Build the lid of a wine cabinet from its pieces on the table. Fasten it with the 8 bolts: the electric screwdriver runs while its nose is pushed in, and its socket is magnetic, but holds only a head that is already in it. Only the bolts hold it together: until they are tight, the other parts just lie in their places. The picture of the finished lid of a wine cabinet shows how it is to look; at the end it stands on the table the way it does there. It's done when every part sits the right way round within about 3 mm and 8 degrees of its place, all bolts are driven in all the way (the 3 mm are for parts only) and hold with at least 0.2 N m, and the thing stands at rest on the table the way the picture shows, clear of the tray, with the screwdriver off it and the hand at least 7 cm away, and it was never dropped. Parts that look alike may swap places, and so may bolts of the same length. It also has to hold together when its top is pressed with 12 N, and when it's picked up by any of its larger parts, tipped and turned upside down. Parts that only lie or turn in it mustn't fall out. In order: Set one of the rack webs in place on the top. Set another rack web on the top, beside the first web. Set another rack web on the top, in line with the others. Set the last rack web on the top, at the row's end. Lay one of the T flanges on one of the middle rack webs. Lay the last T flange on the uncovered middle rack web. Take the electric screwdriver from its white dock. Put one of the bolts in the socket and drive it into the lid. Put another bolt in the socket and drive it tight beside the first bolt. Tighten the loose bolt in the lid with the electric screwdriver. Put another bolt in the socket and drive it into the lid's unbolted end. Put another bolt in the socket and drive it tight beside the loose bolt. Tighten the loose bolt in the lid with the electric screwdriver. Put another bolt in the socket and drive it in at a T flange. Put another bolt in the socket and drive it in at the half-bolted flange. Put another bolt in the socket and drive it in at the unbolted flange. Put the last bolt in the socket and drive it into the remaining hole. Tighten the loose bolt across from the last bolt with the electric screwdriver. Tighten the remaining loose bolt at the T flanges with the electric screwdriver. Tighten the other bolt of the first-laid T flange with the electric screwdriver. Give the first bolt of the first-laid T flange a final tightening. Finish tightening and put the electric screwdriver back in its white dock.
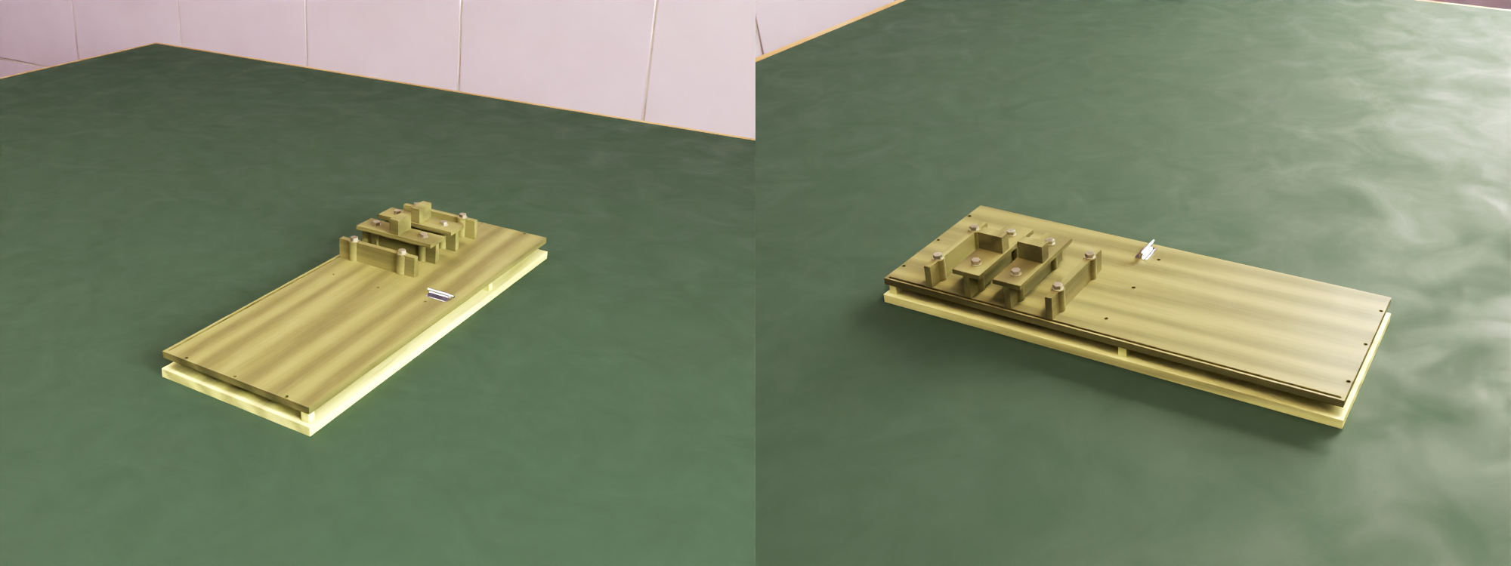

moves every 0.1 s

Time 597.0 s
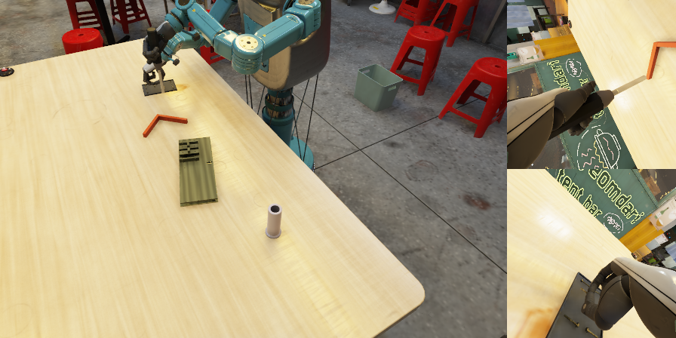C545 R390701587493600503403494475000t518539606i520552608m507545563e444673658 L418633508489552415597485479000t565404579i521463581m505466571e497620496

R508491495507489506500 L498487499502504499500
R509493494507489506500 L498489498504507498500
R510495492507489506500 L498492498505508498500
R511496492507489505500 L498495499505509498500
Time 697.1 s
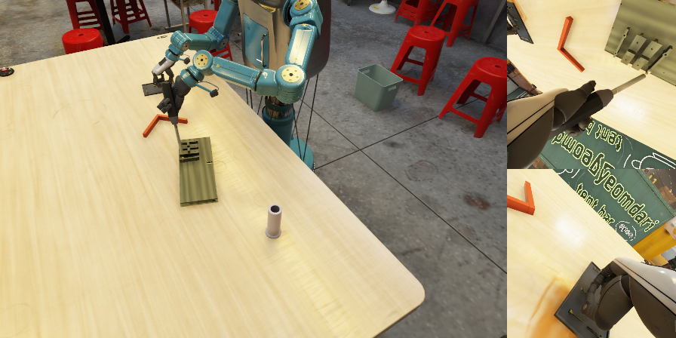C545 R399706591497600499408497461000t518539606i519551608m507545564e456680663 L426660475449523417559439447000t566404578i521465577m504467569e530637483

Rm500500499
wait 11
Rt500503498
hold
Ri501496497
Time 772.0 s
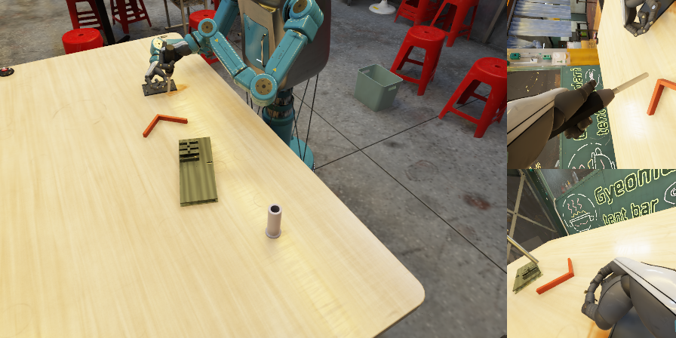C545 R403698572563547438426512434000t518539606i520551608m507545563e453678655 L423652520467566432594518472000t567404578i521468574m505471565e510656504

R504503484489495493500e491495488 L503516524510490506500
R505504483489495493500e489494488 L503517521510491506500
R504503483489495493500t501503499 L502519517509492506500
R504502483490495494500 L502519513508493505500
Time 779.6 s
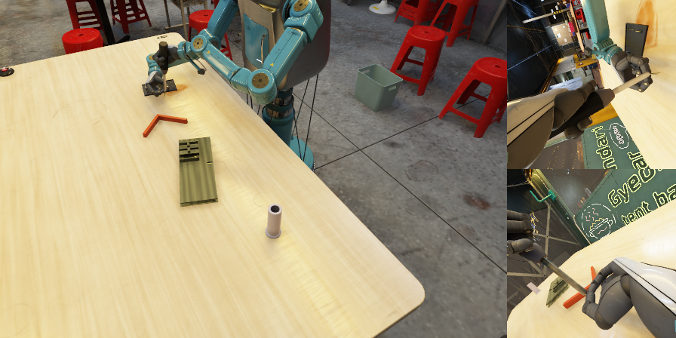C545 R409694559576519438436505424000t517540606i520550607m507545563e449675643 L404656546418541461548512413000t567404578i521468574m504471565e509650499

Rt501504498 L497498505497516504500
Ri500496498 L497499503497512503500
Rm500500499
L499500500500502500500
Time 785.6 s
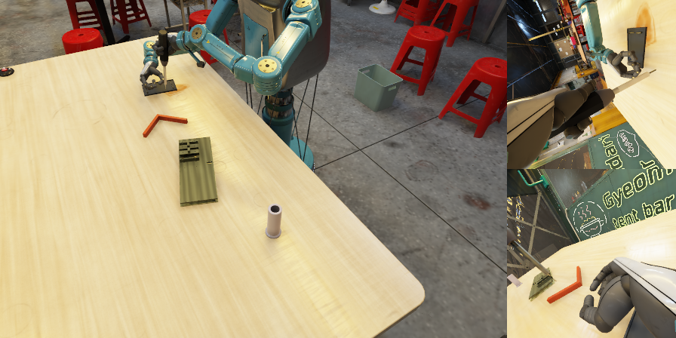C545 R400693571568540438430507428003t518533606i518560608m506543574e445674653 L409642537415540465541506409000t567404578i521468574m504471565e513633488

R490496523515505512500 L518488454497492495500
R490497521515505512500 L518493451498493495500
R490496521514505512500 L518496450498493495500
R490497521514505512500 L517499451497493495500
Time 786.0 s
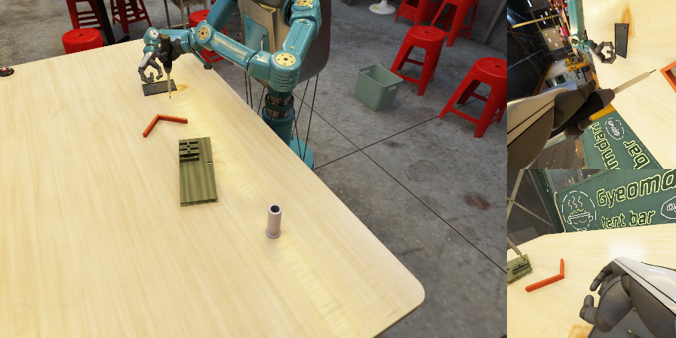C545 R395692580554563445424509436003t518533606i518560608m506543574e445673663 L417640516422544455550500414000t567404578i521468574m504471565e525625481

R490497520515505512500 L516502452497493496500
R491497518515505512500 L515504452497493496500
R492498518515505512500 L515507453498492495500
R493498517514504512500 L515510454498492495500
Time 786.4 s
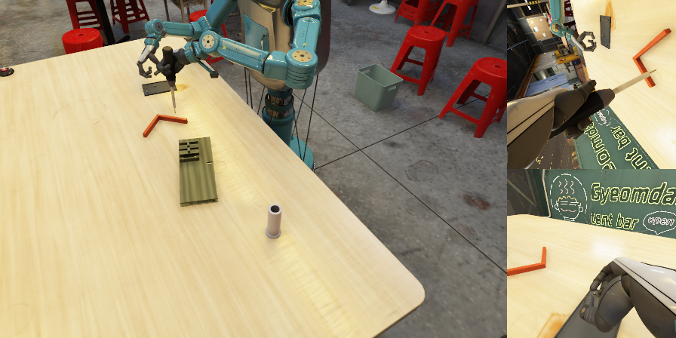C545 R391692588537582457418508444003t518533606i518560608m506543574e443671670 L423642496430546445559494419000t567404578i521468574m504471565e536621478

R493499517514504512500 L514513456497493495500e518493497
R494500515515505512500 L512517460497493495500
R494501514515505512500 L509519466498493496500
R495503513515505512500 L506522477499494496500
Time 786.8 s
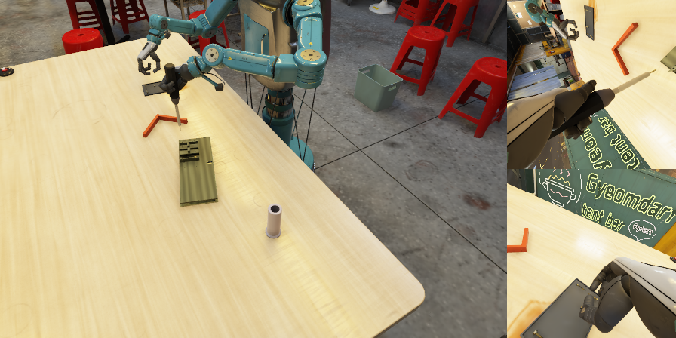C545 R387693595520594474413504451003t518533606i518560608m506543574e442669674 L428650480438547437566487426000t567404578i521468574m504471565e542620477

R495505513515505512500 L503522487499495497500
R496509511514505512500 L501518496
R497512508514505512500 L500513500
R499515505512504510500 L499506501
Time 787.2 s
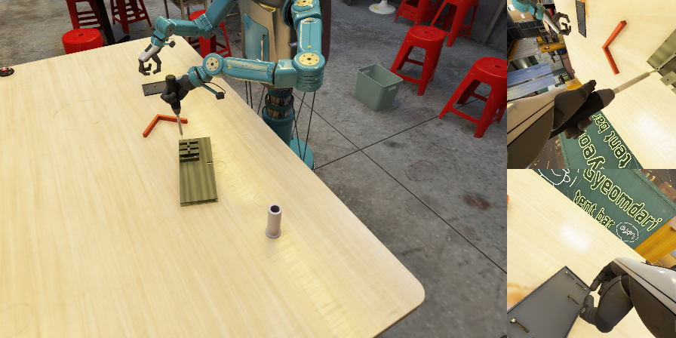C545 R385697600501600493410498457003t518533606i518560608m506543574e443670674 L429657478441548435568485428000t567404578i521468574m504471565e542623478

R500516502508503507500 L500502501500500499500
R500511501504501503500
R500505500502500501500
hold
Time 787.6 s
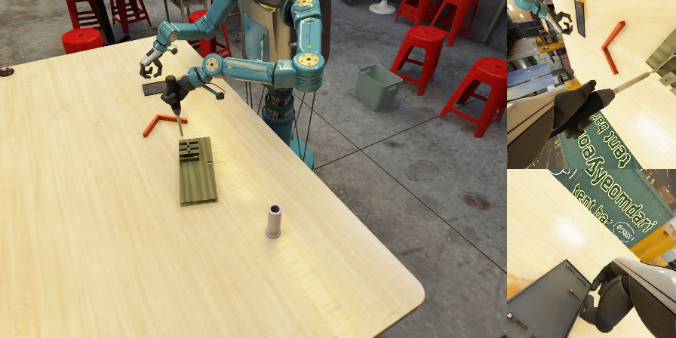C545 R385701601497600499409497459003t518533606i518560608m506543574e444671673 L429657478441548434568485428000t567404578i521468574m504471565e542624478

hold
hold
hold
hold
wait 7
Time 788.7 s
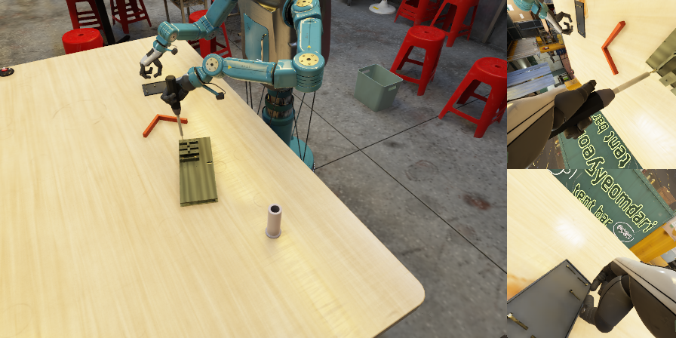C545 R385701600497600499409497459003t518533606i518560608m506543574e444671673 L429657478441548434568485428000t567404578i521468574m504471565e542624478

hold
hold
hold
hold
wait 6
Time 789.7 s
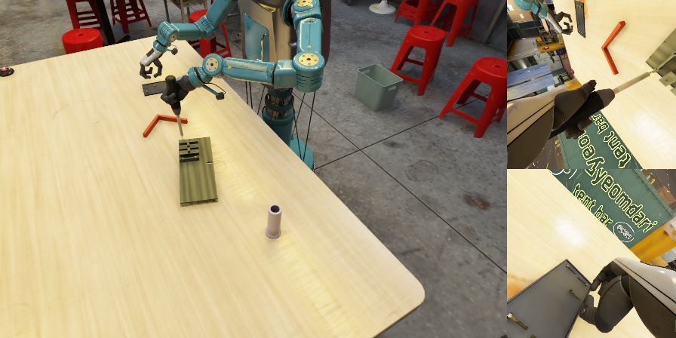C545 R385701600497600499409497459003t518533606i518560608m506543574e444671673 L429657478441548434568485428000t567404578i521468574m504471565e542624478

hold
hold
hold
L500500501
L499502501
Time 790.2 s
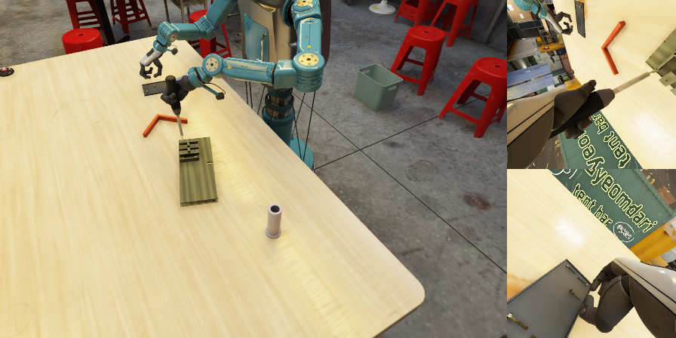C545 R385701600497600499409497459003t518533606i518560608m506543574e444671673 L428657478441548434568485428000t567404578i521468574m504471565e542624478

L499503501
L499502501
L500501500
L500501500
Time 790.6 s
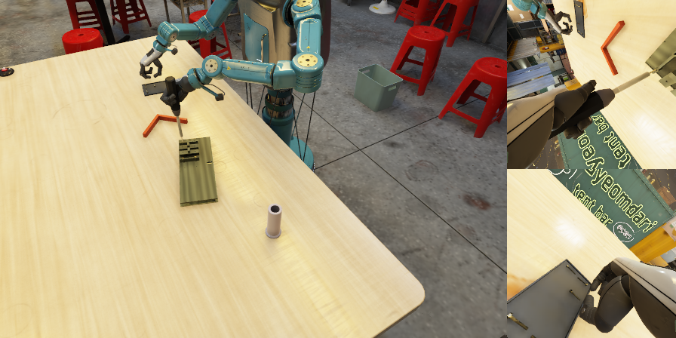C545 R385701600497600499409497459003t518533606i518560608m506543574e444671673 L428658478441548435568485428000t567404578i521468574m504471565e541624478

L500502500
L500502500
hold
hold
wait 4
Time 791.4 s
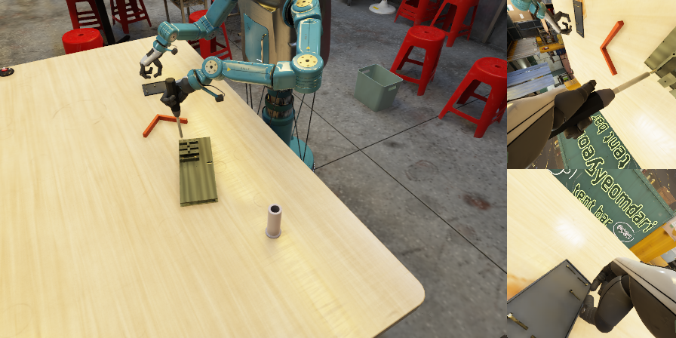C545 R385701600497600499409497459003t518533606i518560608m506543574e444671673 L428659478441548434568485428000t567404578i521468574m504471565e541625478

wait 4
L500500500
L500503500
L500506501
L500507501
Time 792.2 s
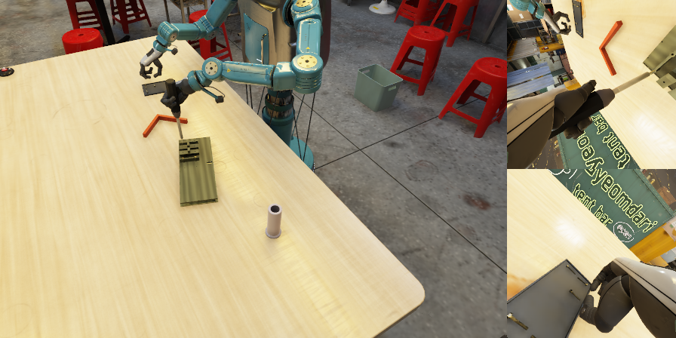C545 R385701600497600499409497459003t518533606i518560608m506543574e444671673 L428661478441548434568484428000t567404578i521468574m504471565e541625478

L500506501
L500504501
L500502500
L500501500
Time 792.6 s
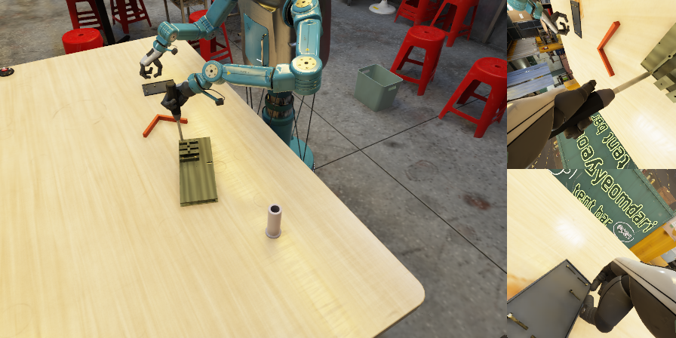C545 R385701600497600499409497459003t518533606i518560608m506543574e444671673 L428663478441548434568485428000t567404578i521468574m504471565e541626478

L500501501
L500501501
L500501500
hold
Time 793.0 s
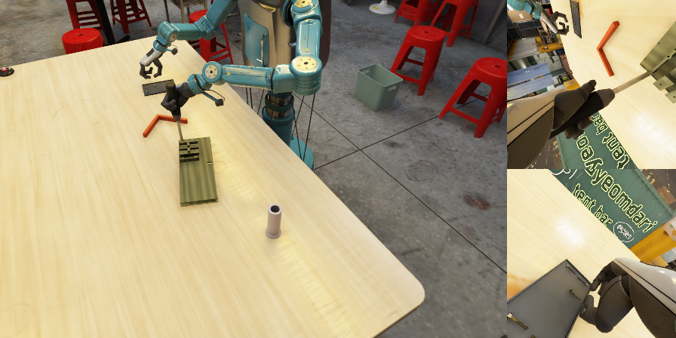C545 R385701600497600499409497459003t518533606i518560608m506543574e444671673 L428663478441548434568485428000t567404578i521468574m504471565e541627478

hold
L501500500500500500500
hold
hold
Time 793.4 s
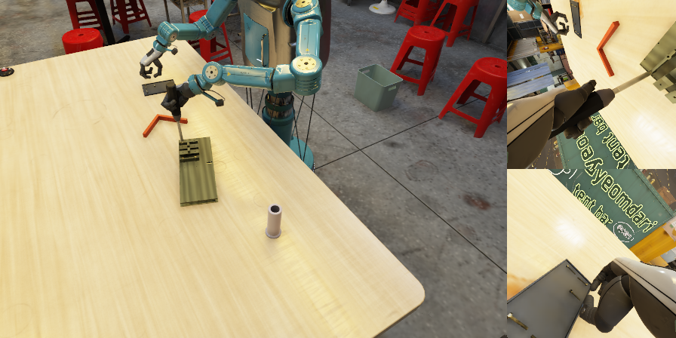C545 R385701601497600498409497459003t518533606i518560608m506543574e444671673 L428663478441548435568485428000t567404578i521468574m504471565e541627478

hold
hold
L500500500
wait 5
L500501500
L500503499
L500504499
R500500500 L500505499m501495492
L500506499
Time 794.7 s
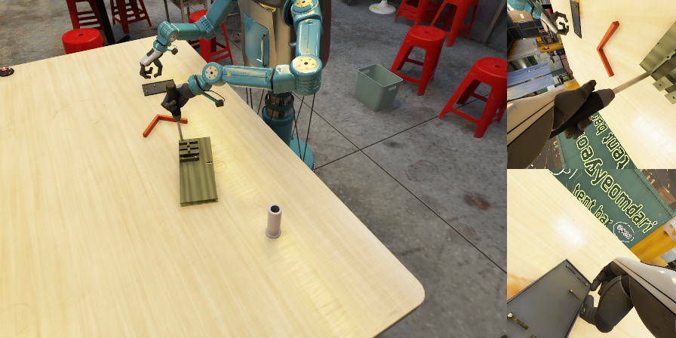C545 R385701601497600498409497459003t518533606i518560608m506543574e444671673 L428664478441548435568485428000t567404578i521468574m504471564e541627478

L500506499
L500506499
R500500500
hold
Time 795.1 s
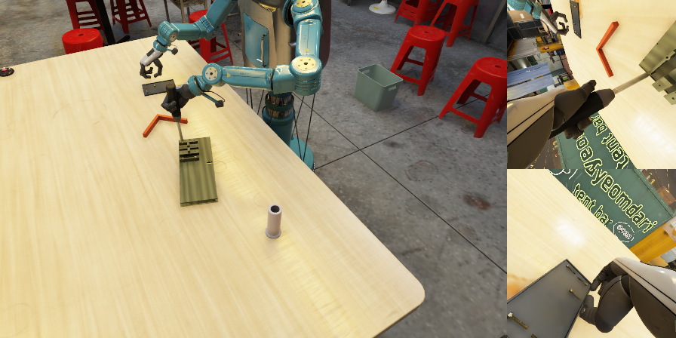C545 R385701601497600498409497459003t518533606i518560608m506543574e444671673 L428664478441548435568485428000t567404578i521468574m504471564e541627478

hold
hold
hold
hold
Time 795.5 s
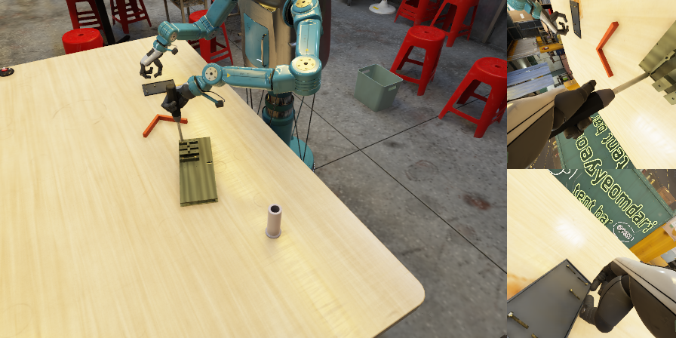C545 R385701601497600498409497459003t518533606i518560608m506543574e444671673 L428665478441548435568485428000t567404578i521468574m504471564e541627478

hold
hold
hold
hold
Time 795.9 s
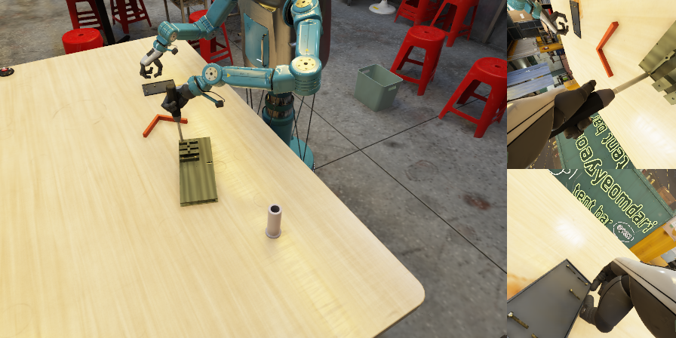C545 R385701601497600498409497459003t518533606i518560608m506543574e444671673 L428665478441548435568485428000t567404578i521468574m504471564e541627478

hold
hold
hold
hold
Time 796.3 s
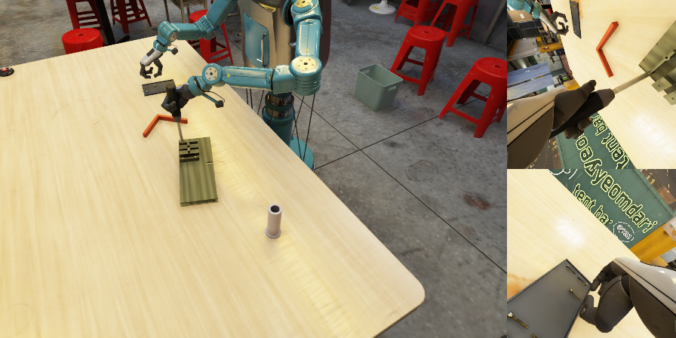C545 R385701601497600498409497459003t518533606i518560608m506543574e444671673 L428665478441548435568485428000t567404578i521468574m504471564e541627478

hold
hold
hold
hold
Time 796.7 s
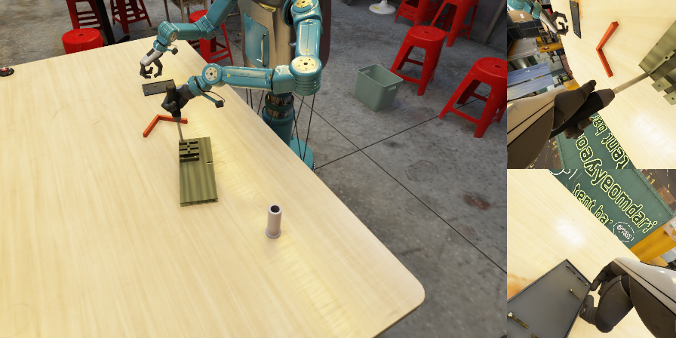C545 R385701601497600498409497459003t518533606i518560608m506543574e444671673 L428665478441548435568485428000t567404578i521468574m504471564e541627478

hold
hold
hold
hold
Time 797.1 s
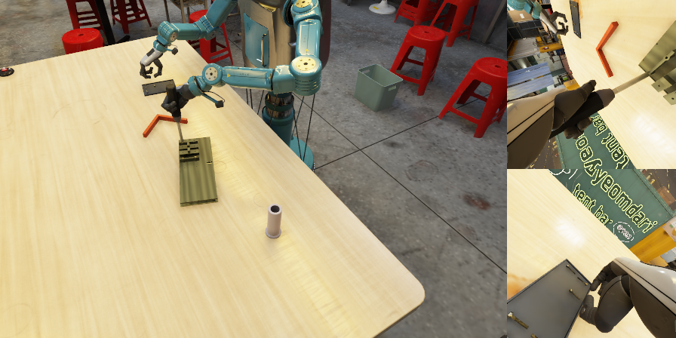C545 R385701601497600498409497459003t518533606i518560608m506543574e444671673 L428665478441548435568485428000t567404578i521468574m504471564e541627478

hold
hold
hold
hold
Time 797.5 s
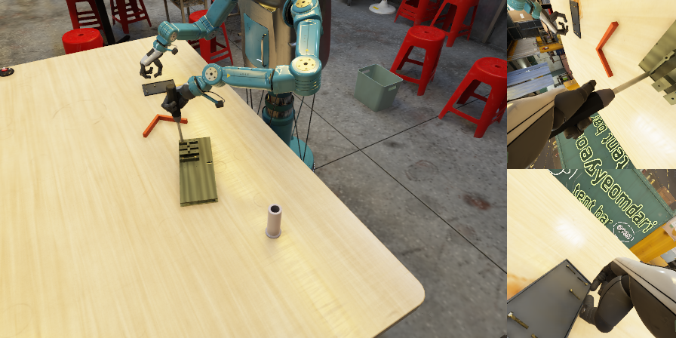C545 R385701601497600498409497459003t518533606i518560608m506543574e444671673 L428665478441548435568485428000t567404578i521468574m504471564e541627478

hold
hold
hold
hold
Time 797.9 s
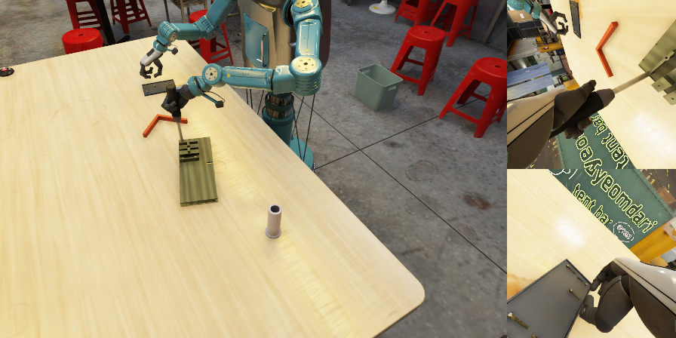C545 R385701601497600498409497459003t518533606i518560608m506543574e444671673 L428665478441548435568485428000t567404578i521468574m504471564e541627478

hold
hold
hold
hold
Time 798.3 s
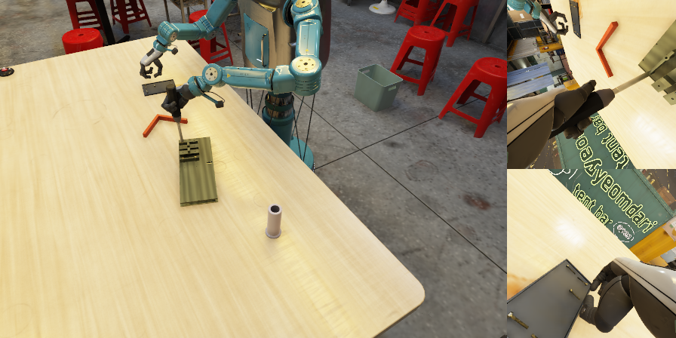C545 R385701601497600498409497459003t518533606i518560608m506543574e444671673 L428665478441548435568485428000t567404578i521468574m504471564e541627478

hold
hold
hold
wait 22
R500501499
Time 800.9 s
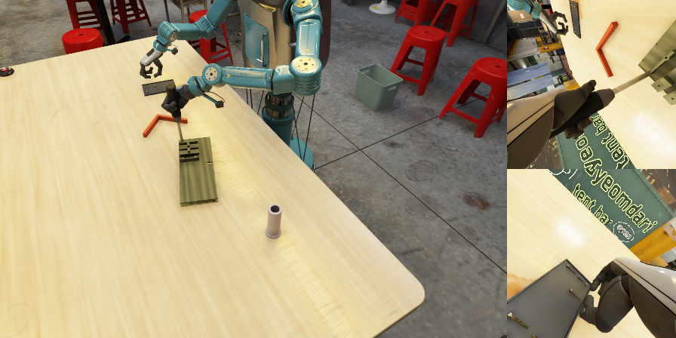C545 R385701601497600498409497459003t518533606i518560608m506543574e444671673 L428665478441548435568485428000t567404578i521468574m504471564e541627478

R502505494500501500500 L500501500
R503510490 L499500500
R504514490 L500499500
R503516493500501500500 L500499503498500500500
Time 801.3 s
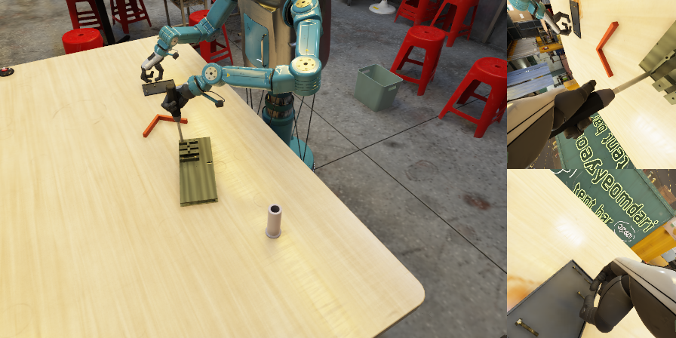C545 R386705597497600499409497460003t518533606i518560608m506543574e445672670 L428664478442548435568485428000t567404578i521468574m505471564e541627478

R502514496 L498498511492500499500
R501510499 L496498519486500498500
L496499523482500497500
R500502500 L496500524482500497500
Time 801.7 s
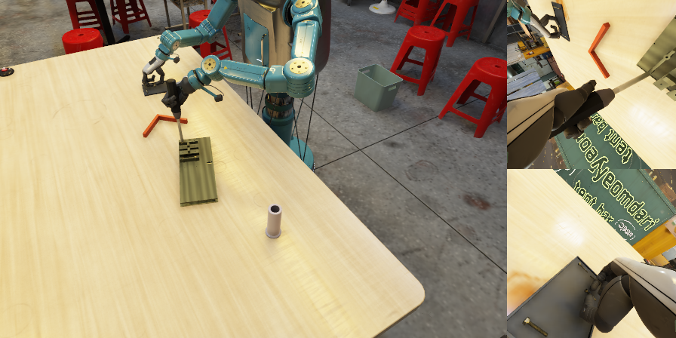C545 R386708597497600498408497460003t518533606i518560608m506543574e447674670 L426663485443536426567468433000t567404578i521468574m505471564e537630480

L496501524483500497500e480507505
L496502523483500497500
L496502522484500497500
L497502520485500498500
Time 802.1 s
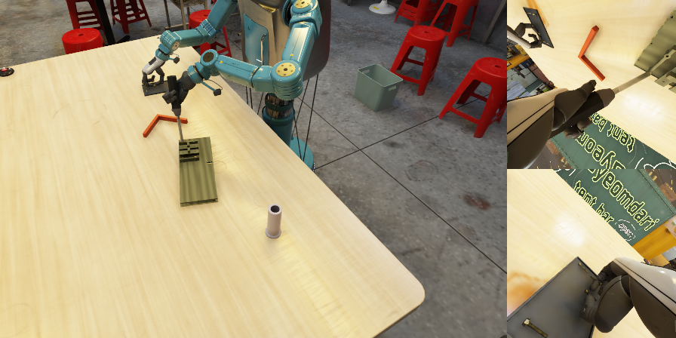C545 R386709597497600498408497460003t518533606i518560608m506543574e447674670 L425664494444520420565451442000t567404578i521468574m505471564e528633482

L498501515489500498500
L499499510493500498500
L499496506
L500493505
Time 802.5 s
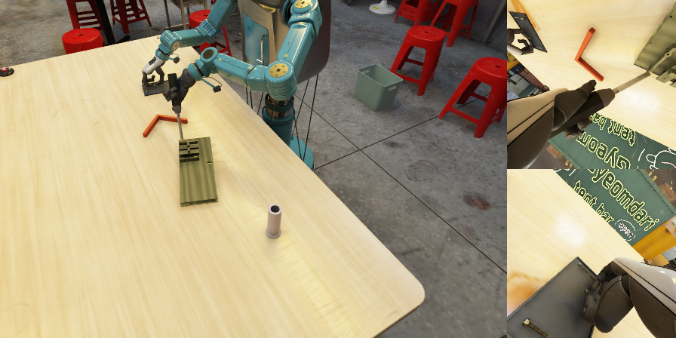C545 R386709597497600498408497460003t518533606i518560608m506543574e447674670 L424663498444513418564444447000t567404578i521468574m505471564e523635484

L500490505500500500500
L500490505
L500494503
L500497501
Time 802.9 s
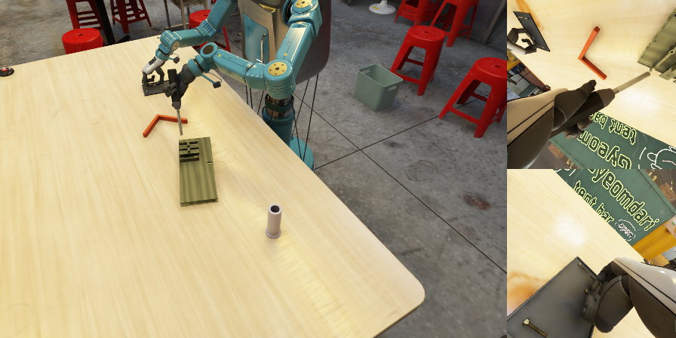C545 R386709597497600498408497460003t518533606i518560608m506543574e447674670 L424660499444513418564444447000t567404578i521468574m505471564e522634484

hold
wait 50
R500501500
hold
R501502500t500505500i500495500
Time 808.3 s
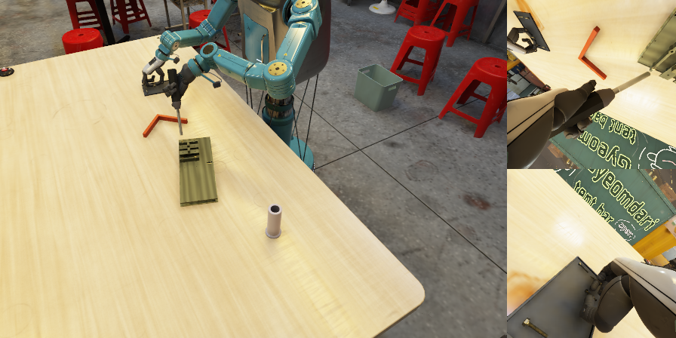C545 R386709597497600498408497460003t518534606i518560608m506543574e447674670 L424660499444513418564444447000t567404578i521468574m505471564e522634484

hold
R500501500i501495500
R500501500i501495500
R500501500t500501500i501495500
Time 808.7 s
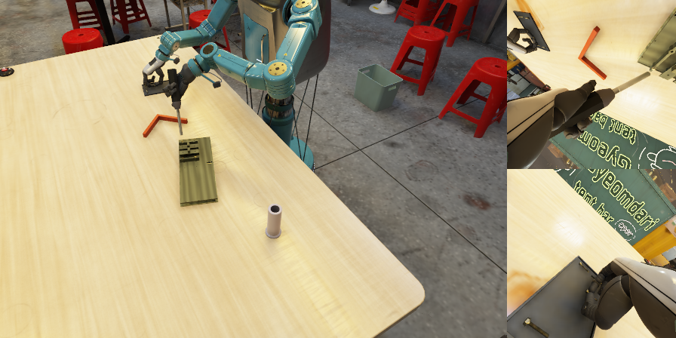C545 R386709597497600498408496460000t518538606i519554608m506543574e447674670 L424660499444513418564444447000t567404578i521468574m505471564e522634484

Rt500501500
Rt500499500i499500500
Rt500501499i500499499m500500499
Rt500503498i500497498m500500497
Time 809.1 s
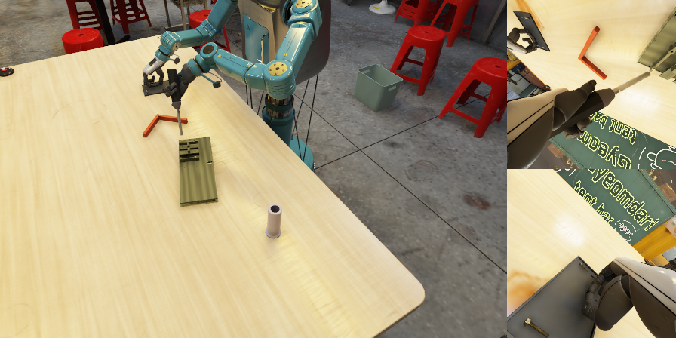C545 R386709597497600498408497460000t517538606i519552608m506543573e447674670 L424660499444513418564444447000t567404578i521468574m505471564e522634484

hold
Rm500500497
Rm500500497e510507492
Rm500500497
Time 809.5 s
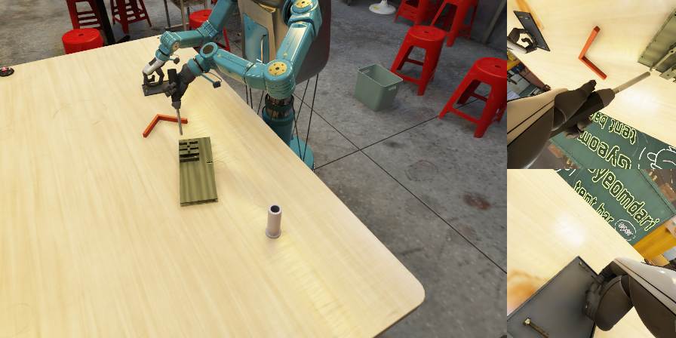C545 R386709597497600498408497460000t517539605i519552607m506543569e448675668 L424660499444513418564444447000t567404578i521468574m505471564e522634484

Rm500500497
Rt501502499m500500497
Rm500501498
hold
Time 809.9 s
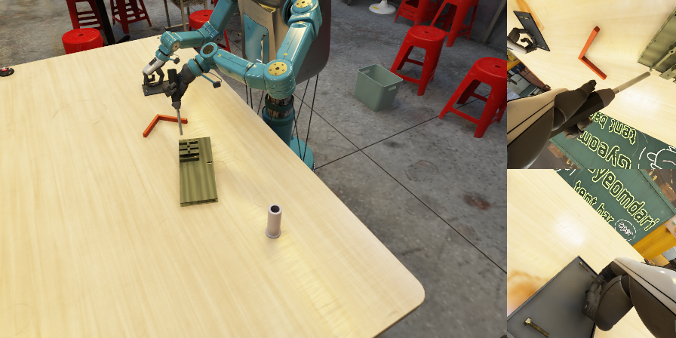C545 R386709597497600498408497460000t518539605i519552607m506544566e450676668 L424660499444513418564444447000t567404578i521468574m505471564e522634484

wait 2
R500500501
R500498501
R500495500
R499492500
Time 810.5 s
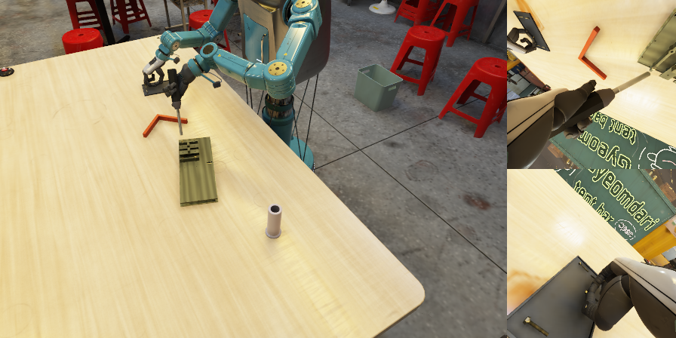C545 R386709597497600498408497460000t518539605i519552607m506544566e449676668 L424660499444513418564444447000t567404578i521468574m505471564e522634484

R499490500t500503499i501497498m500500499
R500489500i501496498m500500498
R500492500
R500496500m500500498
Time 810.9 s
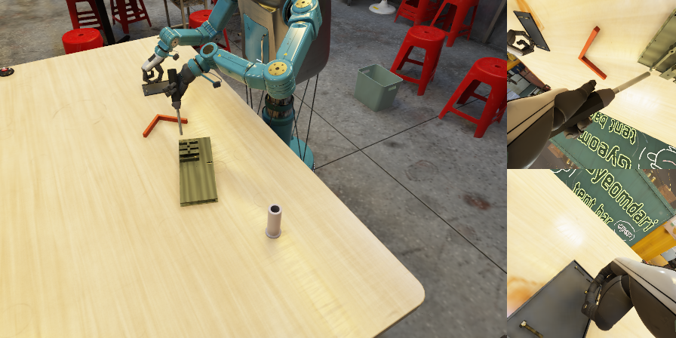C545 R386705597497600498408497460000t518539606i520551608m506544564e448675667 L424660499444513418564444447000t567404578i521468574m505471564e522634484

hold
Rm500501499
hold
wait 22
R500497500499499499500 L500497500
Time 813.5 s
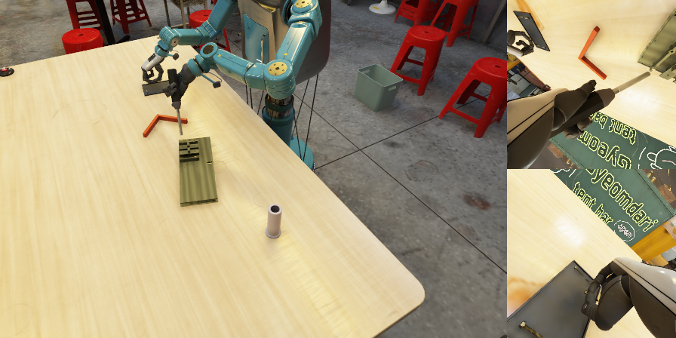C545 R386705597497600498408497460000t518539606i520551608m506545563e448675667 L424660499444513418564444447000t567404578i521468574m505471564e522634484

R501490500497499498500 L500492500
R501485500494498496500 L500485499502499500500
R501485498492497493500 L501478496505497502500
R501488496490496491500 L501477495509495504500
